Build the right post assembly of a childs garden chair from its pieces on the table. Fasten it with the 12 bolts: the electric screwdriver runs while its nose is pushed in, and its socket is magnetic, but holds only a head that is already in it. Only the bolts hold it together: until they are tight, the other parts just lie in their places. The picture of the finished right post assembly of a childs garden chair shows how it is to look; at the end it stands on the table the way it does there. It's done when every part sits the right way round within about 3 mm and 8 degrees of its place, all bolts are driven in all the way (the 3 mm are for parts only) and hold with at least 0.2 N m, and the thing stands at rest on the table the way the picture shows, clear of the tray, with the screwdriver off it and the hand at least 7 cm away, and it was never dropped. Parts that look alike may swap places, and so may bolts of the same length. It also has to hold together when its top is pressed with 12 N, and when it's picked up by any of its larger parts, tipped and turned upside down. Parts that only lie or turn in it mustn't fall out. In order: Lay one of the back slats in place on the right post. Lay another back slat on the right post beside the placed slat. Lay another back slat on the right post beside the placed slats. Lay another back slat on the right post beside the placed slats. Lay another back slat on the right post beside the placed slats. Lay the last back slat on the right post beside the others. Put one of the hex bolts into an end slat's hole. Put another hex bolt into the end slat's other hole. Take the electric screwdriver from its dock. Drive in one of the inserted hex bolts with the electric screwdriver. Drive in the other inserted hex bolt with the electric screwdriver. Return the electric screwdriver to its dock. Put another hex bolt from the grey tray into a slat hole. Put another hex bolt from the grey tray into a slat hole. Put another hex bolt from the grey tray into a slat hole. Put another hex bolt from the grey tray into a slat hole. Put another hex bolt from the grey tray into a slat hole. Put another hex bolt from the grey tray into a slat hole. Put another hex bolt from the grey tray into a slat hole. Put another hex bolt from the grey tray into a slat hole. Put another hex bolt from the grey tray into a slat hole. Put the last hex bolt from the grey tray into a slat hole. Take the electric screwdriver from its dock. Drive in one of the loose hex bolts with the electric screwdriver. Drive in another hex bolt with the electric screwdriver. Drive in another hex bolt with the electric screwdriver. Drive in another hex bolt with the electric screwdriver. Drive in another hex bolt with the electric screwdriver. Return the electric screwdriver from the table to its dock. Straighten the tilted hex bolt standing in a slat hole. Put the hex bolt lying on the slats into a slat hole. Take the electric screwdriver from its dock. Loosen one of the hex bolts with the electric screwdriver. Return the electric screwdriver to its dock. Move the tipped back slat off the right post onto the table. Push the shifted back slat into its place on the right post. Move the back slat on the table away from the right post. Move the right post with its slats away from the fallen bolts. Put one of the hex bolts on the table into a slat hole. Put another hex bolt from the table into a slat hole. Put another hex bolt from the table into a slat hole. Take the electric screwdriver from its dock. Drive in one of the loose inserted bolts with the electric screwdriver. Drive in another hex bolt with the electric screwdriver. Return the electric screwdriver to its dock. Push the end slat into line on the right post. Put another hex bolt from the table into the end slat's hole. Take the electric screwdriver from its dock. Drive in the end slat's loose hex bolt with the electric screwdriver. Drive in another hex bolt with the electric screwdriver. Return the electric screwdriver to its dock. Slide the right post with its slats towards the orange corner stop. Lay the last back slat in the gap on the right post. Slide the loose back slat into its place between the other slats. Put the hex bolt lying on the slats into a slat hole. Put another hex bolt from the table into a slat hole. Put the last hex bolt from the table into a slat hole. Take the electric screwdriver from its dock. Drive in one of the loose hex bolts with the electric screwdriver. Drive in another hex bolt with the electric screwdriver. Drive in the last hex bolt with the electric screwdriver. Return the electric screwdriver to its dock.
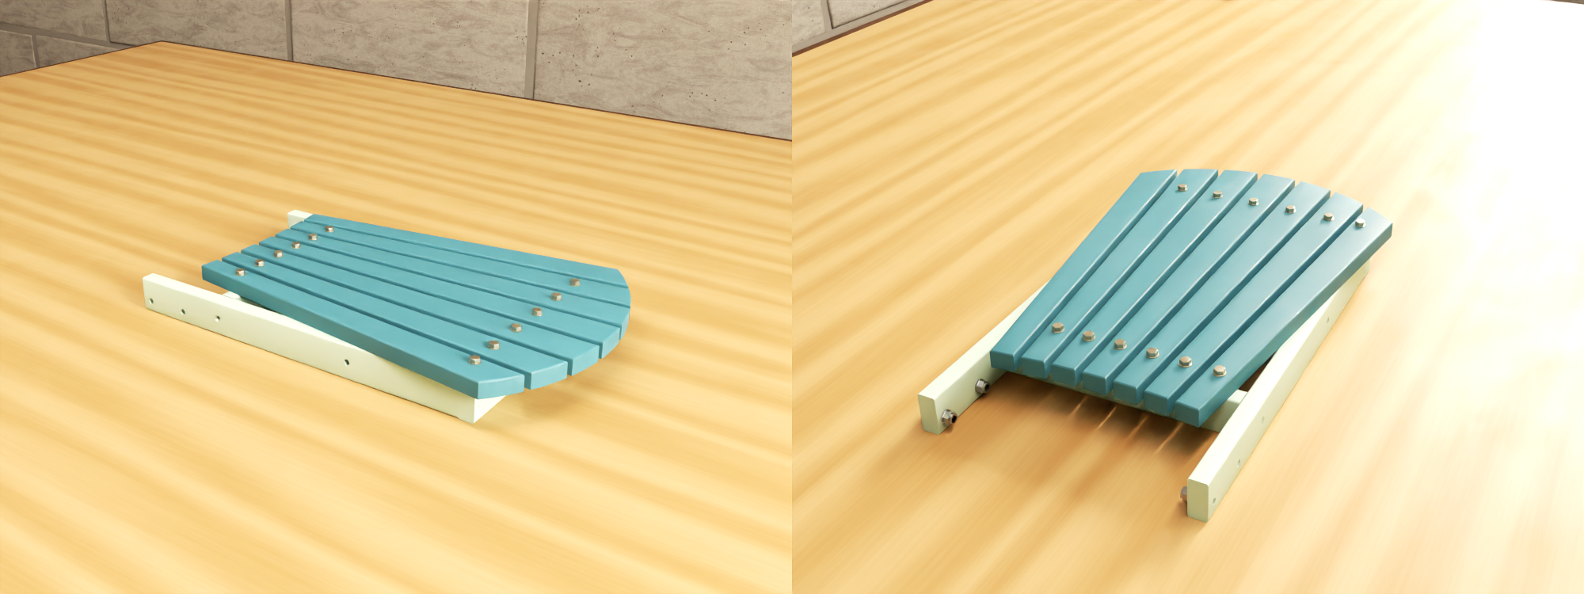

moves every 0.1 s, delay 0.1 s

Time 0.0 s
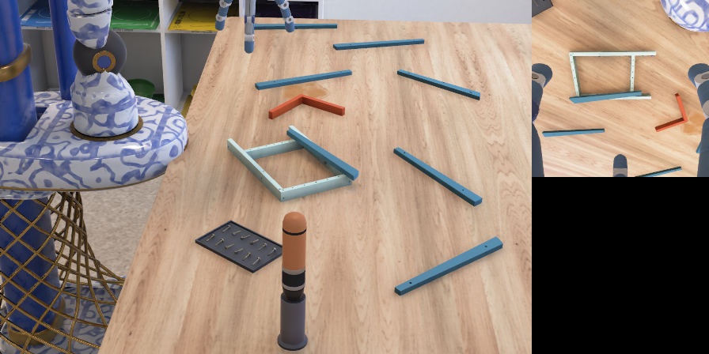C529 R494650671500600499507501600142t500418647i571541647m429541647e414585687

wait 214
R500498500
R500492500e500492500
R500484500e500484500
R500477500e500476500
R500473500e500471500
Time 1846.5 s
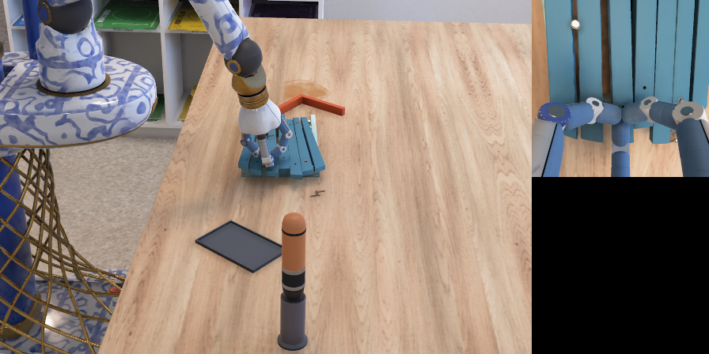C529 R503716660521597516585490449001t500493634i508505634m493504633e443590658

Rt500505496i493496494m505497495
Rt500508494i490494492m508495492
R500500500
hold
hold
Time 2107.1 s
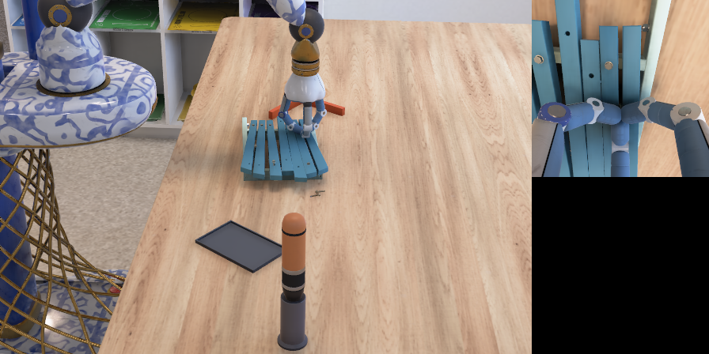C529 R521718694499600500592501461001t500493634i507504634m492504634e464598698

Rt500504497
Ri494497496m506497496
R500499500t500505497i493496495m507496496
R500496500m507496495
R500493500
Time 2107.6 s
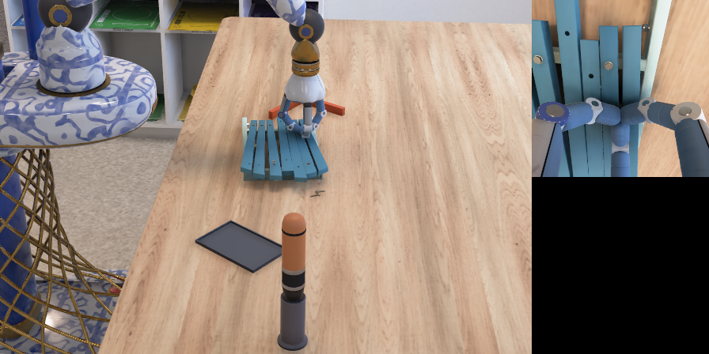C529 R521718694499600500592501461000t500492633i507504633m493504633e464598698

R500490499t500505496
R500489499
R500489500
R499488498
R496488494500501500500
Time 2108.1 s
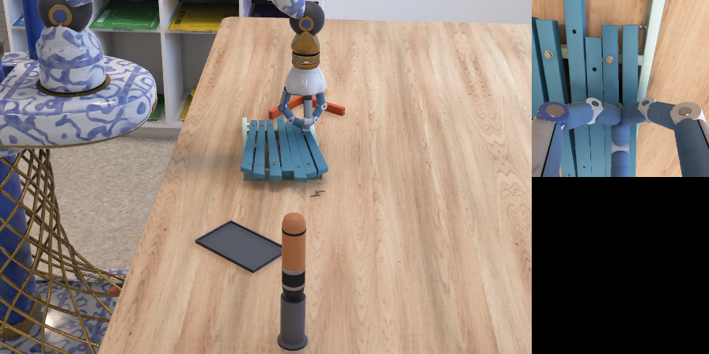C529 R522714694499600500592501461000t500492633i507504633m493504633e462595698

R491490487500502500500
R485495479500503500500
R480498472500504500500
R476500467500505500500
R474500464500505501500
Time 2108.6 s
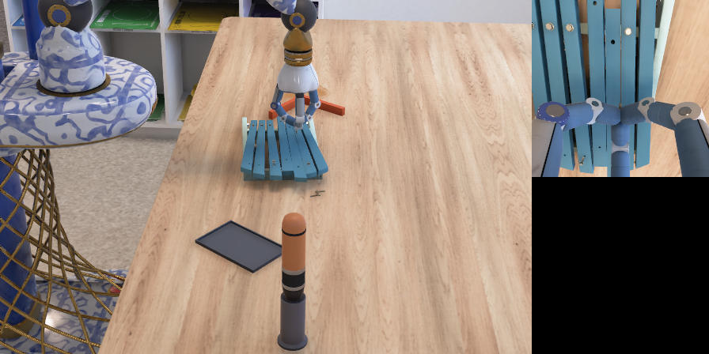C529 R515710683500600500590501457000t500492633i507504633m493504633e457590692

R474500464500505501500
R475500467500504500500m507495494
R477500470500504500500
R480500473500504500500
R483500476500503501500
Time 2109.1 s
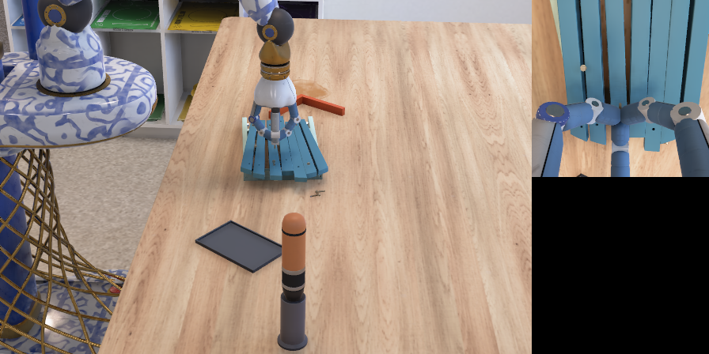C529 R503710665499600501586501450000t500492632i507504633m493504633e452586683

R486500479500503501500
R488501483
R491502487500502500500
R494505492
R497506496
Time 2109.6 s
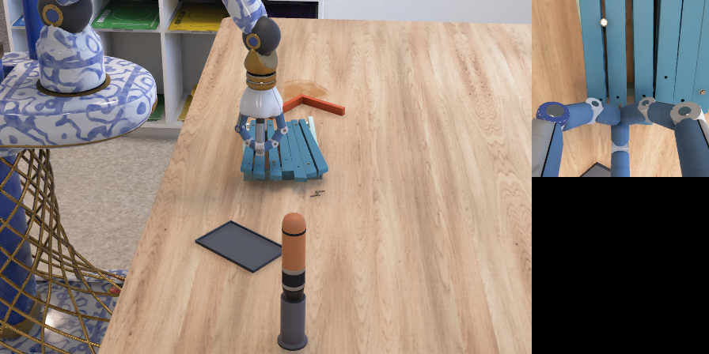C529 R497711656499600501584501446000t500492632i507504633m493504633e451586679

hold
hold
hold
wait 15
R500500501
R501501503
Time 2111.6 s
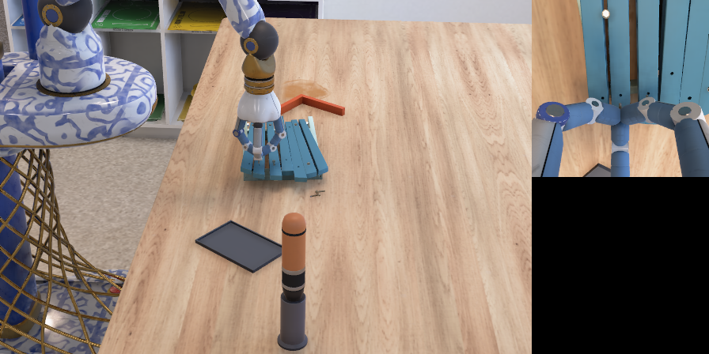C529 R497712655499600501584501446000t500492632i507504633m493504633e451586678

R501502505
R501502505
R500502503
R500502501
R500502500
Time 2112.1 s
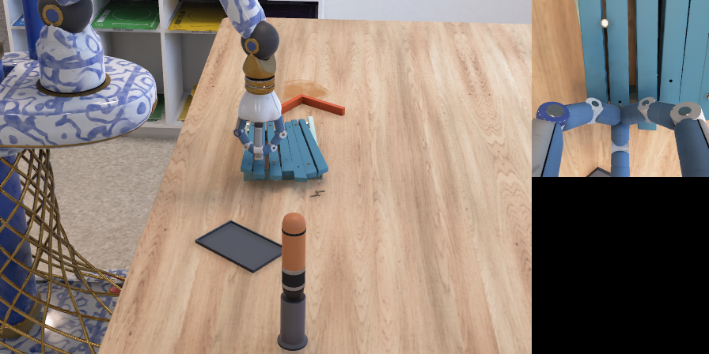C529 R497713657499600501584501446000t500492632i507504633m493504633e452587679

R500502499
hold
R500501500
R500501500
R500501500
